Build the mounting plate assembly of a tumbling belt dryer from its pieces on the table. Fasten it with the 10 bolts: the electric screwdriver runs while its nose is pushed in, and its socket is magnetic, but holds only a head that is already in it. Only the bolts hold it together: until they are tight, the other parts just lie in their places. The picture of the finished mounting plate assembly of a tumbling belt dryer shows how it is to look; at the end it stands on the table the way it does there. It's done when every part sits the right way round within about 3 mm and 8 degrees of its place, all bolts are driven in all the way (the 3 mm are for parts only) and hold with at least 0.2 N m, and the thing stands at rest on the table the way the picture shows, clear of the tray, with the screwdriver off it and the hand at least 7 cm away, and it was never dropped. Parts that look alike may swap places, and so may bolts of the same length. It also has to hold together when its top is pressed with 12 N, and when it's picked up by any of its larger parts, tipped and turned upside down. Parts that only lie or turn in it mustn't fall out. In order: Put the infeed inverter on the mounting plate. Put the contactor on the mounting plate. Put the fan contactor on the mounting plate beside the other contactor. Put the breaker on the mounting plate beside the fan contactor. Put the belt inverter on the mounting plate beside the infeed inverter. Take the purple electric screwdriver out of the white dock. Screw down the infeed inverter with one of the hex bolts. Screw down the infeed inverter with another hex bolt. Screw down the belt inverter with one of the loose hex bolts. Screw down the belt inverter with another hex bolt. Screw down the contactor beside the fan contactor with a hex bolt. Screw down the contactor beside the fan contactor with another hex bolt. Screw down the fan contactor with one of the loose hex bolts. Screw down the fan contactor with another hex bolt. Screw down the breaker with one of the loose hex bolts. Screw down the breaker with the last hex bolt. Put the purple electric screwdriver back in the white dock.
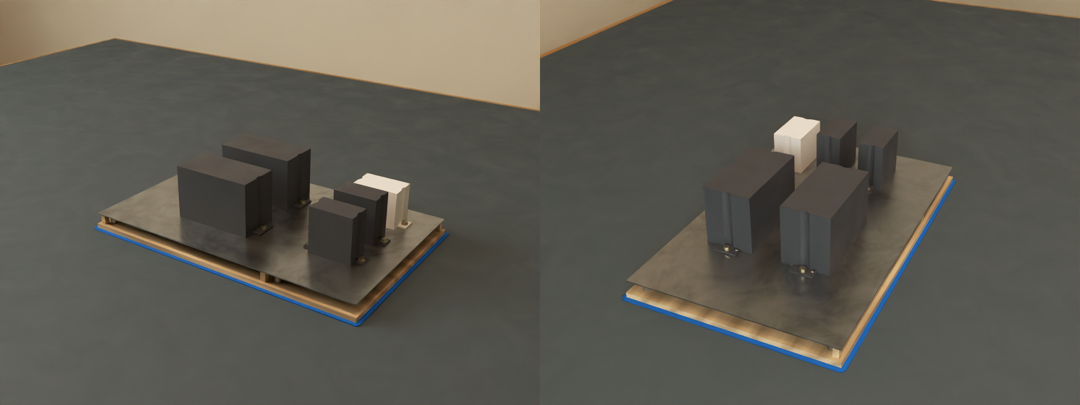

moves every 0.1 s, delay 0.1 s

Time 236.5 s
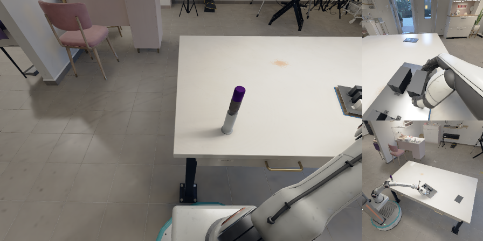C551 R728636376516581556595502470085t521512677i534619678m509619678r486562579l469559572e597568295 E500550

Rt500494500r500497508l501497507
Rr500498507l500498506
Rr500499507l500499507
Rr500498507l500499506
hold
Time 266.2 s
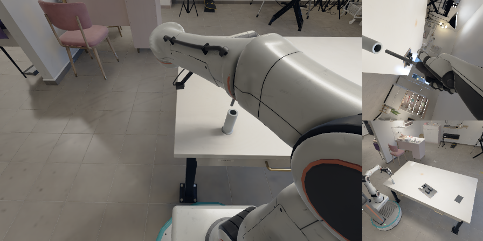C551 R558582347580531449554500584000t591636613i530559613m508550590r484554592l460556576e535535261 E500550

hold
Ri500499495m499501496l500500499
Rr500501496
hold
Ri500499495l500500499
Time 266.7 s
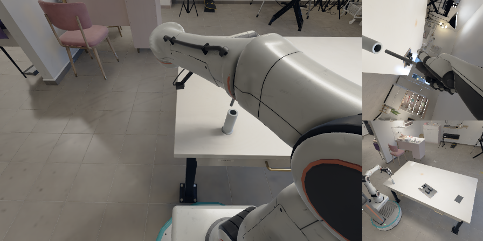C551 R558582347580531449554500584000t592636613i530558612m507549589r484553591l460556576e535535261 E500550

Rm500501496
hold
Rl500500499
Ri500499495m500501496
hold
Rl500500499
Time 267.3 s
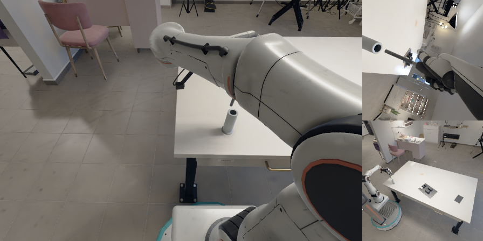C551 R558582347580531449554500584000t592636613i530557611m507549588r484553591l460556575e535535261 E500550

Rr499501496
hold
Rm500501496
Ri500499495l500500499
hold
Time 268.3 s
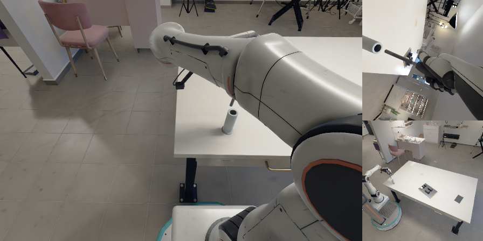C551 R558582347580531449554500584000t592635613i530556610m508549587r484552589l460555574e535535261 E500550

hold
Rl500500499
hold
hold
Ri500499495
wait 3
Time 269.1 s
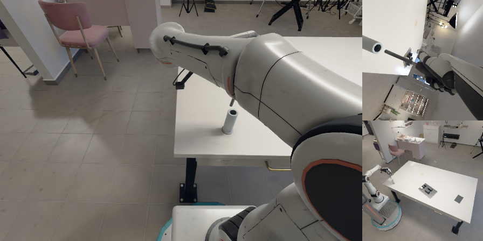C551 R558582347580531449554500584000t592635613i530555610m508548587r484551589l460555573e535535261 E500550

Rm500501496
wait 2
Rl500500499
Rr500501496
hold
Ri500499495
hold
Rl500500499
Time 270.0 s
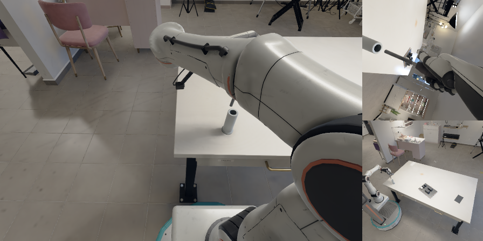C551 R558582347580531449554500584000t592635613i530554609m508548586r484551588l460555573e535535261 E500550

hold
Rm499501496
Ri500500495
Rr499501496
Rm500501496 B500498500
B500495500
Rl500500499 B501490500
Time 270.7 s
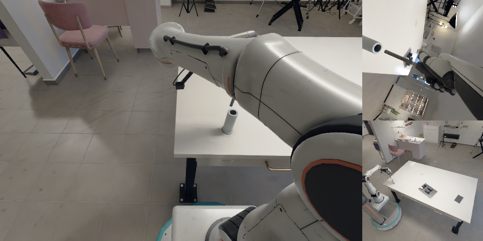C551 R558582347580531449554500584000t592635613i530554609m508548586r484551588l460554572e535535261 E500550

B501485500
B501480500
B501475500
B502471500
B502467500
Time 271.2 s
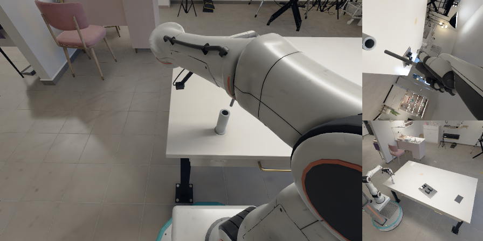C550 R563577349579531447555500583000t592635613i530554609m508548586r484550588l460554572e539529264 E500550

B502462500
B502457500
B503454500
Ri500500495 B503451500
R500499500501500501500 B503446500
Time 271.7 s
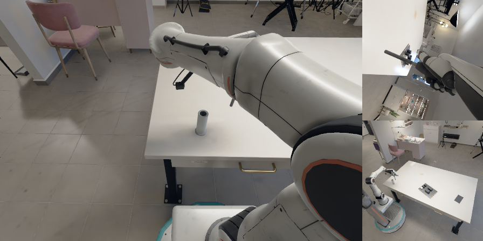C550 R567579349580531448555500584000t592635613i530554609m508548586r484550588l460554572e547531263 E500550

B503444500
R501499499 B503441500
B504437500
B504434500
B504432499
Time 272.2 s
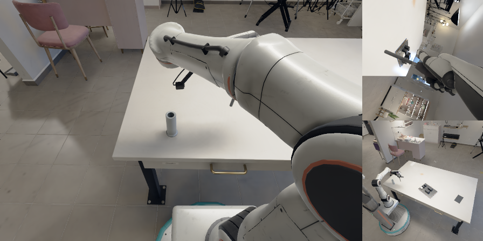C549 R564574351579531448555499583000t592635613i530554609m508548586r484550587l460554572e540526265 E500550

B504430499
B504429500
B504427500
B504425500
B504426500
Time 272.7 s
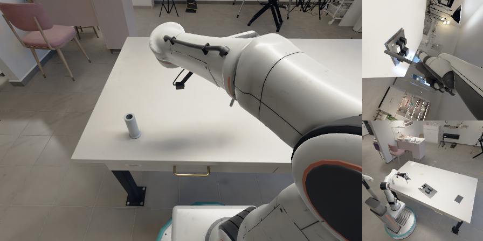C551 R565578351580531449554499584000t592635613i530554609m508548586r484550587l460554572e543531265 E500550

B504425500
B504425500
B505425500
B505425500
B504426500
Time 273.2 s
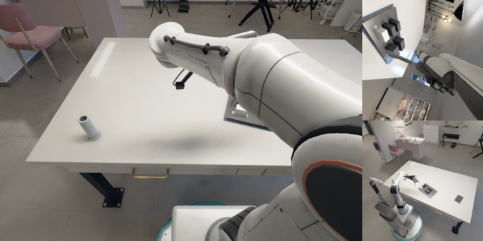C550 R573577347580531448555500584000t592635613i530554609m508548586r484550587l460554572e554530261 E500550

B504428500
B504428500
B504430500
B504431500
B504434500
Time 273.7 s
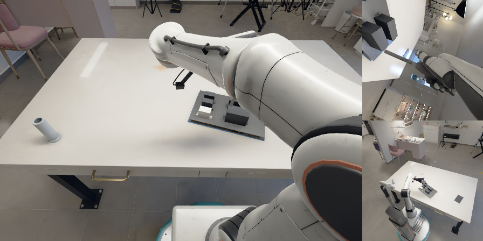C550 R563578345580531448555500584000t592635613i530554609m508548586r484550587l460554572e540530259 E500550

B503438500
B503441500
B503443499
B503446499
B503451500
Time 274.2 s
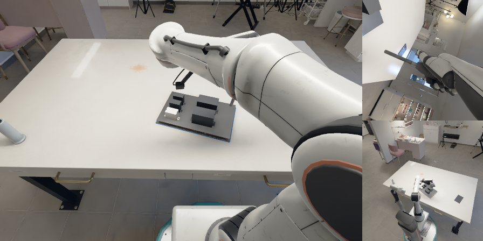C549 R562577347579531447555500583000t592635613i530554609m508548586r484550587l460554572e538529261 E500550

B503454500
B503457500
B502462500
B502466500
B501470500
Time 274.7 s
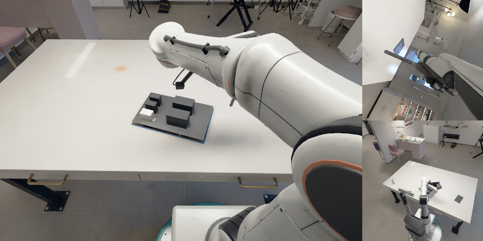C550 R563577348580531448554500584000t592635613i530554609m508548586r484550587l460554572e540529262 E500550

B501475500
B501480500
B501484500
B501489500
B501494500
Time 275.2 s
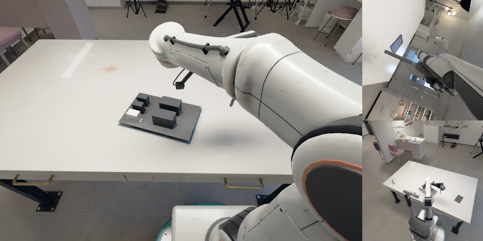C550 R561579349579531448555500584000t592635613i530554609m508548586r484550587l460554572e537531263 E500550

hold
hold
hold
hold
hold
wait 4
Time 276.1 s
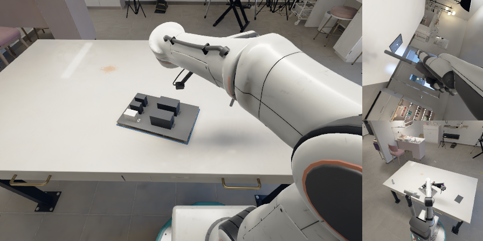C550 R564578350580531448554500584000t592635613i530554609m508548586r484550587l460554572e541530264 E500550

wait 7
R503501498502502502500
R507503496504504503500
R513507493506508504500
R519511489509512506500
R523516487512516508500
R526521484515519510500
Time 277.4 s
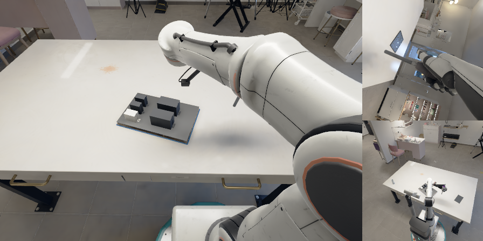C550 R569582347571540442564496577000t592635613i530554609m508548586r484550587l460554572e541530263 E500550

R525524484516520510500
R523526485516521510500
R520527487516521510500
R518528489517521510500
R515528491517521510500
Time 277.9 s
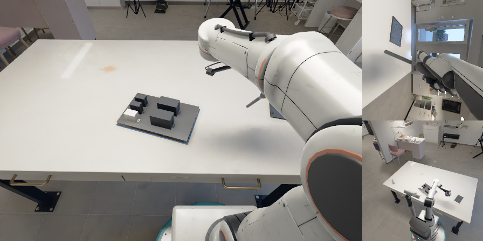C550 R579597339538566435589493545000t592635613i530554609m508548586r484550587l460554572e542530262 E500550

R513528493517520510500
R512529496517520509500
R511529499517521509500
R508528502516520509500
R507527503516520509500
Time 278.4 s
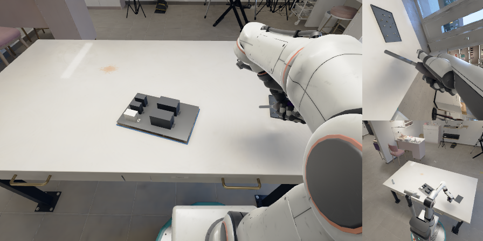C550 R585615336499587451600503505000t592635613i530554609m508548586r484550587l460554572e542530262 E500550

R506527506517521509500
R506526509517521509500
R506525512517521509500
R505524514516520508500
R503521510512514505500
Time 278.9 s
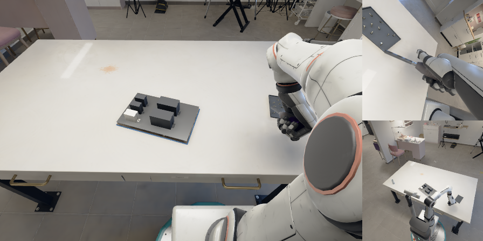C550 R586631342469594484592525470000t592635613i530554609m508548586r484550587l460554572e542530265 E500550

R501518505506507502500
R500512501503502500500
R500507500
R500502499
R500500500
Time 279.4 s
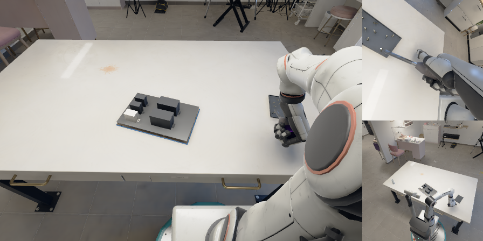C550 R587641346462592498585535461000t592635613i530554609m508548586r484550587l460554572e544530267 E500550

hold
hold
R500498499500500499500
hold
R500499499500500499500
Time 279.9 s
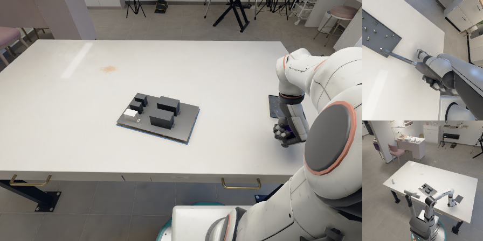C550 R587641346463593498586534461000t592635613i530554609m508548586r484550587l460554572e543530267 E500550

hold
hold
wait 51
R502498500500499498500
R505498500500497497500
R510498500499494495500
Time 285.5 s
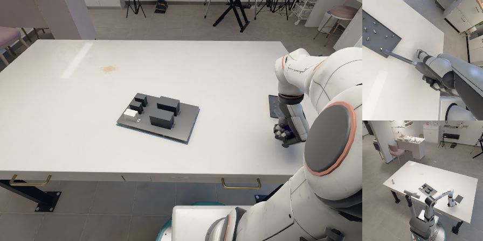C550 R588641346465594497587532463000t592635613i530554609m508548586r484550587l460554572e543530267 E500550

R517498500498490492500
R523497501497485489500
R528496502495481486500
R532494504494480485500
R534492506494480484500
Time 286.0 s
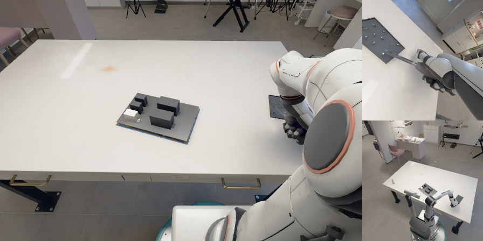C550 R600640346483597484598514485000t592635613i530554609m508548586r484550587l460554572e544530268 E500550

R535489509494479484500
R533486511494478484500
R533484514493478484500i501500495
R531483516492479485500
R530481518491479485500r500502496
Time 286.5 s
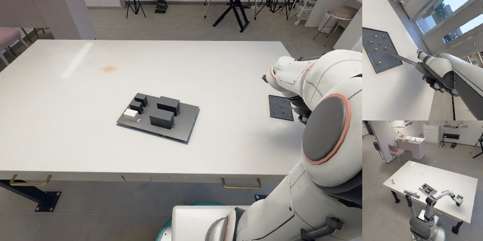C550 R620634352518594471596489524000t592635613i531553608m508548586r484550587l460554572e544530270 E500550

R528479520491479484500
R525477523491479484500i500500495l500500499
R522478524491480485500
R520477526490480486500
R518477528489479486500m500501496
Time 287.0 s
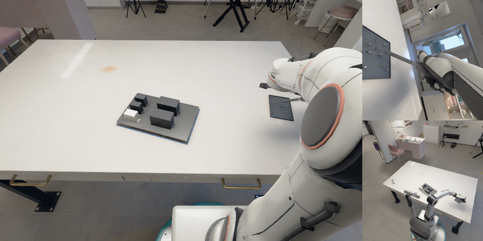C550 R636623363553578467575475561000t592635613i531553608m508548585r484550587l460554571e546531274 E500550

R515477530489479485500
R512478531489480485500
R509478532489481486500i500500495
R506479534488481486500
R502480534488481486500
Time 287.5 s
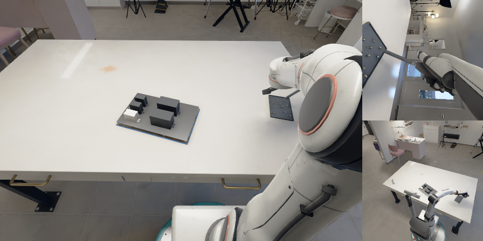C550 R644610381581553476541478588000t592636613i531553608m508547585r484550587l460554571e548532278 E500550

R499481535488481486500
R497486533488482486500
R496494529489483487500r499502496
R496502522492487491500
R497509511496493496500
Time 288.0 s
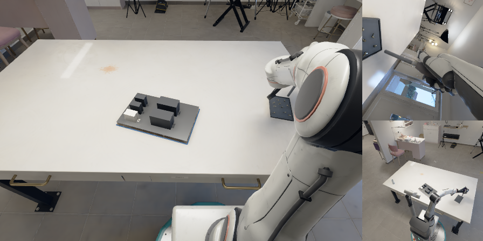C550 R644603399596527494508495600000t592636613i530553608m508547585r484550587l460554571e550533284 E500550

R499511503
R500508499
R500504498
hold
hold
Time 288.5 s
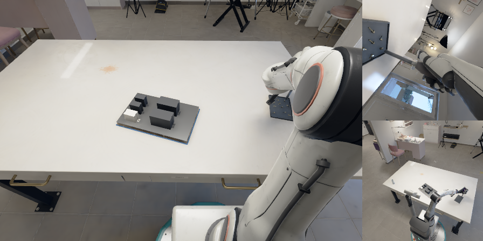C550 R644608401597524497504497600000t592636613i530553608m508547585r484550587l460554571e551534287 E500550

R500498499500500502500
hold
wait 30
R500499499
R500501500
R500503500
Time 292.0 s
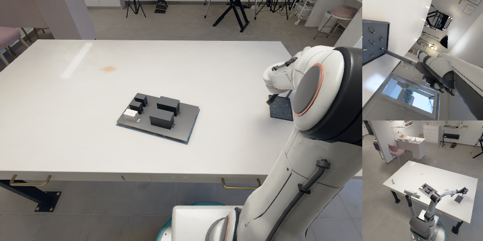C550 R644608401597525497504497600000t592636613i530553608m508547585r484550587l460554571e551534287 E500550

R500504500
R500503500
R500502500
hold
R499500499
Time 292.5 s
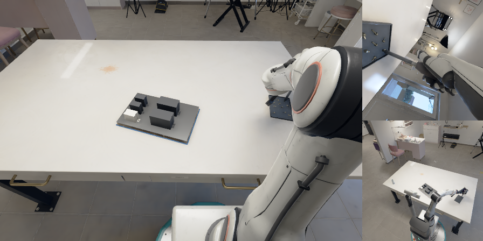C550 R644610402597525497504497600000t592636613i530553608m508547585r484550587l460554571e551535288 E500550

hold
R499500499
R500500499i500500495
hold
R500500498
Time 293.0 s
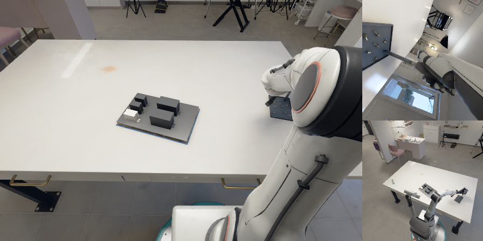C550 R644611402597525497504497600000t592636613i530553608m508547585r484550587l460554571e551535289 E500550

R499500498l500501499
R499500499
R500498499
R500498499
hold
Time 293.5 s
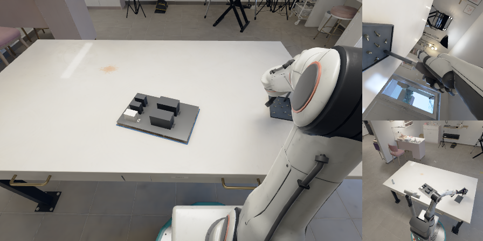C550 R644611402597525497504497600000t592636613i530553608m508547585r484550587l460555571e552535289 E500550

hold
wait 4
R500499499
R500500499501501501500
R501501498501503501500
R502501498500506501500
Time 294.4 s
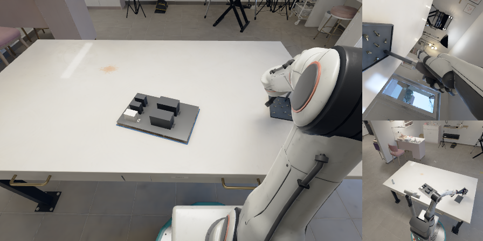C550 R644611401597526496505496600000t592636613i530553608m508547585r484550586l460555571e552535289 E500550

R503500497500510500500
R504500496500513500500
R505499495500514500500
R505499495499514499500
R504499497499513499500
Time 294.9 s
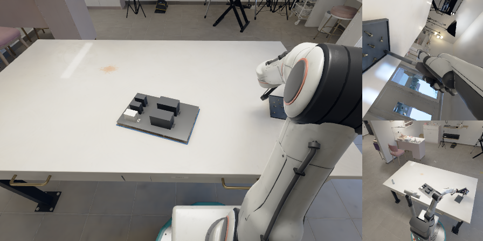C550 R646612399594527477525496597000t592636613i530553608m508547585r484550586l460555571e552537295 E500550

R504499498500510500500
R505499498500506500500
R504499499500504499500
R503499499
R502499499i500500495
